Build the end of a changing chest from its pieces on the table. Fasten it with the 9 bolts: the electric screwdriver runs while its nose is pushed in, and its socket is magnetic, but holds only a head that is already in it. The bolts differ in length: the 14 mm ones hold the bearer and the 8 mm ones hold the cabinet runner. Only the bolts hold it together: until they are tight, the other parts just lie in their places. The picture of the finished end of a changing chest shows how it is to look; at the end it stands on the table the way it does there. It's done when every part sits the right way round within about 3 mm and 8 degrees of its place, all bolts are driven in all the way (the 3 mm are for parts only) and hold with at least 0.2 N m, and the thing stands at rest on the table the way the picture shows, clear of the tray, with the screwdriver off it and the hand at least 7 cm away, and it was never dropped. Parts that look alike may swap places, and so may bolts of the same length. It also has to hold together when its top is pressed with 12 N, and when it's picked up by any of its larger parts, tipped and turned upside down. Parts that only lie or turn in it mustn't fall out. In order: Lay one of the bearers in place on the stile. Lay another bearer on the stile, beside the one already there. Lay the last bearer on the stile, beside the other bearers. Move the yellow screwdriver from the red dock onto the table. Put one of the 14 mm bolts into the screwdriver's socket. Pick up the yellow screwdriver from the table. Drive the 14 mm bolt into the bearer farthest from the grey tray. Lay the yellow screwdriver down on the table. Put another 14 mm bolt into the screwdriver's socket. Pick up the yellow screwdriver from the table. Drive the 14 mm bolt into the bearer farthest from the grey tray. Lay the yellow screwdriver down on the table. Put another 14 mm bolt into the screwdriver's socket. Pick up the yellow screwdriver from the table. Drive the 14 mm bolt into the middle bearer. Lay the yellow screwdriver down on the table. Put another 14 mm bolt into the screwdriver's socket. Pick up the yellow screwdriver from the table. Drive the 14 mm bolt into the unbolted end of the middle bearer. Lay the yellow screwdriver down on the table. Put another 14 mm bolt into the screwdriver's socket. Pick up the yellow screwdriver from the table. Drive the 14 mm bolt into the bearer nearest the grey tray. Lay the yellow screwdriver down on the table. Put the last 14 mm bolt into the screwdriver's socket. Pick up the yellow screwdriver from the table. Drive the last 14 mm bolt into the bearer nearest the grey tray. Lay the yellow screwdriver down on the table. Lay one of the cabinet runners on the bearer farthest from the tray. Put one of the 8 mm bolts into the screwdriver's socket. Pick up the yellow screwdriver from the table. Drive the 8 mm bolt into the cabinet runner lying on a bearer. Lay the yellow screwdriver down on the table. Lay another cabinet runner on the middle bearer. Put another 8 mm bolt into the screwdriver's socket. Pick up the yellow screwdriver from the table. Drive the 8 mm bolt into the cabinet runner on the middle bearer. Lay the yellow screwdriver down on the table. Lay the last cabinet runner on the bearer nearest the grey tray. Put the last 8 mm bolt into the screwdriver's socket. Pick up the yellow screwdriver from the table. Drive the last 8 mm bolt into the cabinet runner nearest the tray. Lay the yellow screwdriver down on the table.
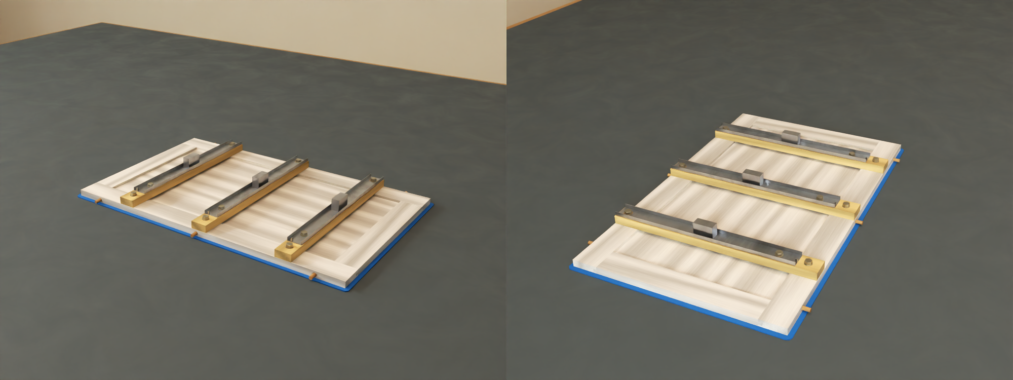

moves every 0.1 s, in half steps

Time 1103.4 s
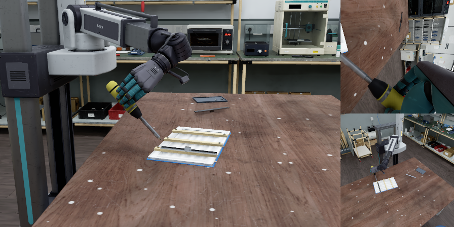C515 R466561513428568512485502401028t515522622i520565623m504565623r487565620l473561608e489520554

hold
hold
hold
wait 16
Ri500487497
hold
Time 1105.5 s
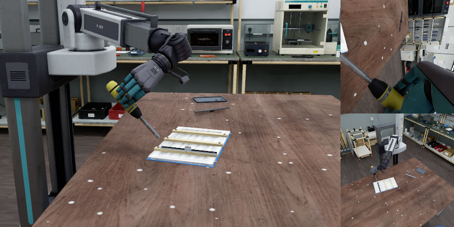C515 R466561513428568512485502401028t515522622i520565623m504565623r487565620l473561608e489520554

hold
hold
hold
hold
hold
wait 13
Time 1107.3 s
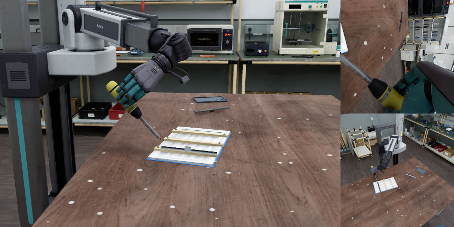C515 R466561513428568512485502401028t515522622i521565623m504565623r487565620l473561608e489520554

R504500502
R506504501500502500500
R511510501
R515516501502500501500
R517518502501500503500
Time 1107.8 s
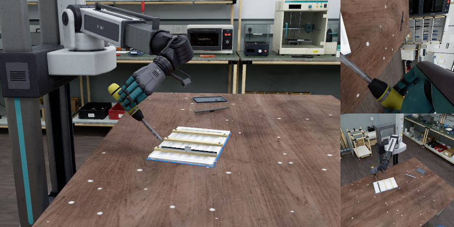C515 R468563513428568513485503401028t515522622i521565623m504565623r487565620l473561608e490522553

R515516501
R511512501
R506506501
hold
hold
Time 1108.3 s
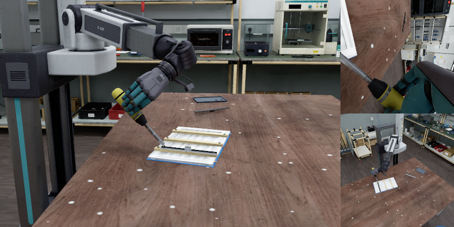C515 R470566513427567513484503401028t515522622i521565623m504565623r487565620l473561608e492525553

hold
hold
hold
hold
hold
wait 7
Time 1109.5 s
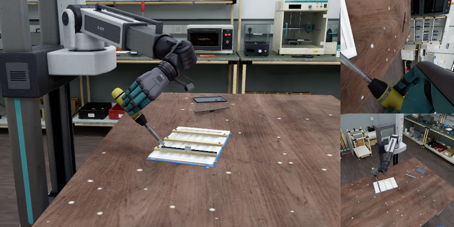C515 R470566513427567513484503401028t515522622i521565623m504565623r487565620l473561608e492525553

hold
hold
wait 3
R506500501r501497499
R509502500
R505502498
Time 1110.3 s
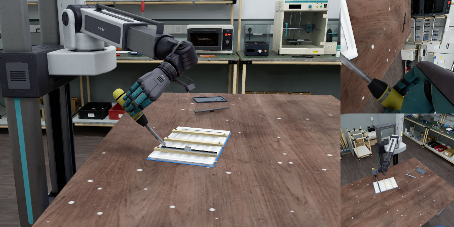C515 R470567513427567513484503401028t515522622i521565623m504565623r488565620l473561608e493525553

R503502499
R500500500
R500500500
R501500498
hold
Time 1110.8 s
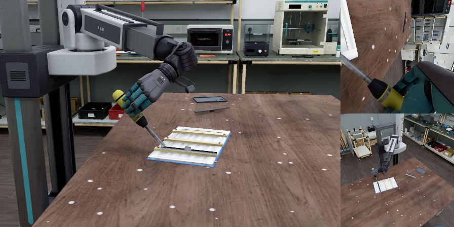C515 R470567512427567513484503401028t515522622i521565623m504565623r488565620l473561608e493526552

R503500499
hold
hold
R503498504
hold
hold
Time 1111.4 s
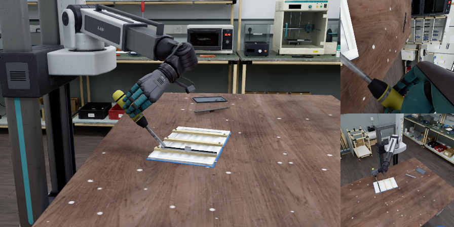C515 R470568513427567513484503401028t515522622i521565623m504565623r488565620l473561608e493526553

hold
R501500498
hold
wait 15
R504496502501500503500
R511492501500500509500
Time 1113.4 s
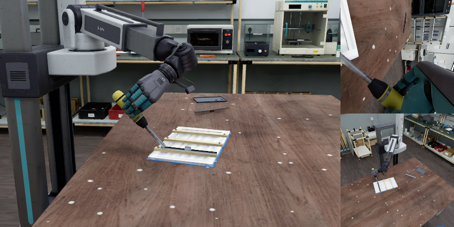C515 R470568512427567513484503401028t515522622i521565623m504565623r488565620l473561608e493526552

R518490500500500513500
R521490499503500515500
R521488497504500518500
R522488496503500520500t501528490r500497500
R524488497503500520500
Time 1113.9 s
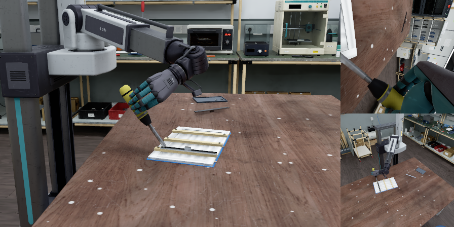C515 R475565512418555515484502401028t515522622i521565623m504565623r488565620l473561608e502529550

R529488497504500522500
R531488496505500525500m500493497r500495499
R532490494505500525500
R532490494505500525500
R534490495504500527500
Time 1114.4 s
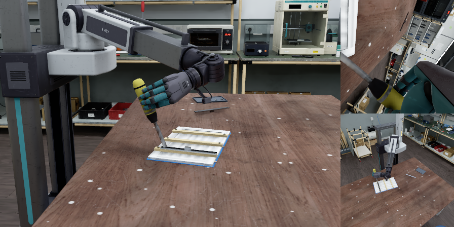C515 R481562510409537516484503401028t515522622i521565623m504565623r487565621l473561608e514534547

R534492495504500527500
R534494495505500525500
R531496496505500525500
R529496497504500522500
R529498497503500520500
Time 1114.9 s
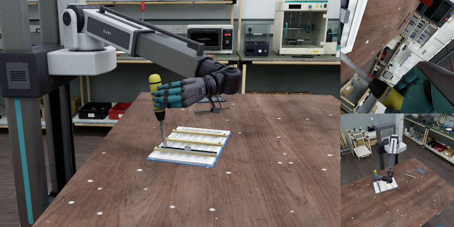C515 R489559509403514517483503402028t515522622i521565623m504565623r487564621l473561608e526542544

R526498498503500520500t500528490
R521500497503500517500
R517500497503500513500
R514500498502500510500
R509498500502500505500
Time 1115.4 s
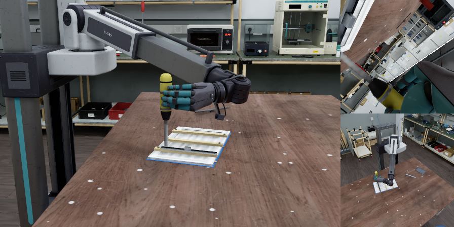C515 R495559508402498518482503402028t515522622i521565623m504565623r487564621l473561608e532548543

hold
hold
hold
hold
hold
hold
Rr501495499
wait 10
Rm501494498r500494498
hold
hold
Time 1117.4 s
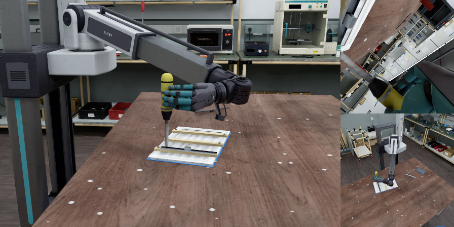C515 R496559508402497518482503402028t515522622i521565623m504565623r488564621l473561608e532548543

Rt499528490m500494498r500495499
hold
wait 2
Rr501494498
hold
hold
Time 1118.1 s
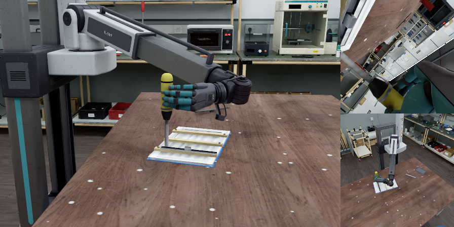C515 R496559508402497518482503402028t515522622i521565623m504565623r487564621l473561608e532548543

hold
Rr500495499
hold
hold
Rr501494498
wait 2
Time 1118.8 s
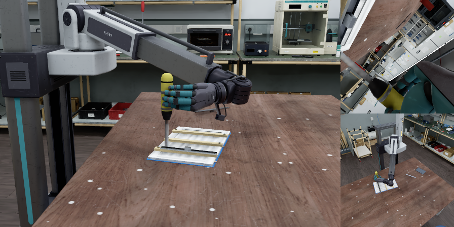C515 R496559508402497518482503402028t515522622i521565623m504565623r487564621l473561608e532548543

hold
Rr500495499
hold
hold
R500500500501500503500r501494498
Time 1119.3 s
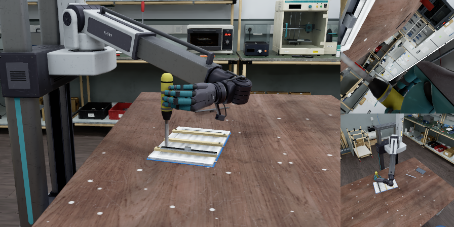C515 R496559508402497518482503402028t515522622i521565623m504565623r487564621l473561608e532548543

hold
R502502501
R501504503
Rr500495499
R500500500
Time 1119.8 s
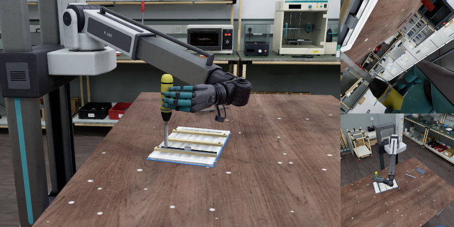C515 R496560508402496518482504402028t515522622i521565623m504565623r488564621l473561608e532550543

hold
Rr501494498
hold
hold
R502500501
hold
Ri500488497
hold
Rt500528490
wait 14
Rt501528490
hold
hold
hold
hold
hold
hold
hold
hold
hold
hold
hold
hold
R502498501
R502496501
hold
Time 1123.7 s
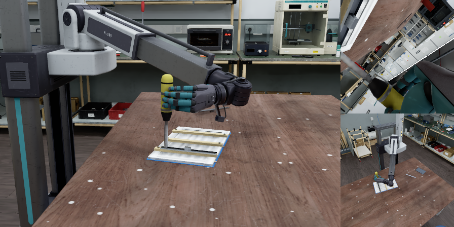C515 R496559508402496518482504402028t516522622i521565623m504565623r488564620l473561608e532550542

hold
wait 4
Ri499487497
hold
hold
hold
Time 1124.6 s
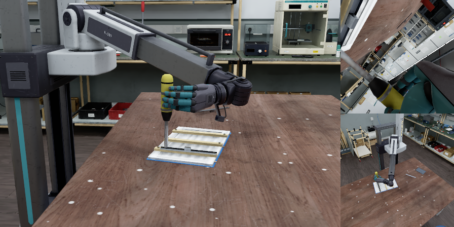C515 R496559508402496518482504402028t516523622i521566623m504566623r488564620l473561608e532549542

hold
hold
hold
hold
hold
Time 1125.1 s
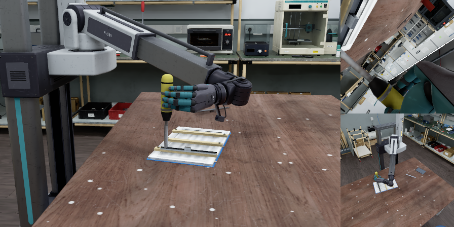C515 R496559508402496518482504402028t516523622i521566623m504566623r488564620l473561608e532549542

Rt499528490
hold
hold
hold
hold
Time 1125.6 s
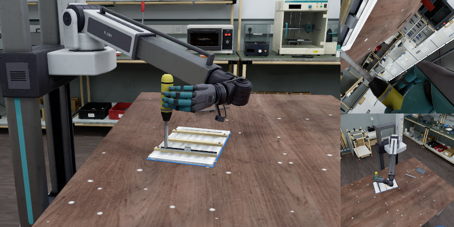C515 R496559508402496518482504402028t516523622i521566623m504566623r488564620l473561608e532549542

hold
hold
hold
hold
hold
